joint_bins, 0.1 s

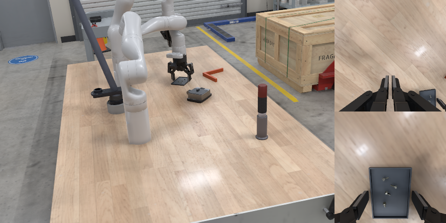R joints 84 76 69 55 -66 81 -160, 370 250 18, 0 0 -100, -80 60 0, 85. L joints -8 23 32 114 -16 48 5, 381 530 153, 0 0 -100, 70 -72 0, 6. Camera -45 -1741 753, 14 90 -41, 98 -20 -9

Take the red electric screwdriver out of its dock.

128 125 130 127 129 132 127 255 128 128 128 128 128 128 128 24
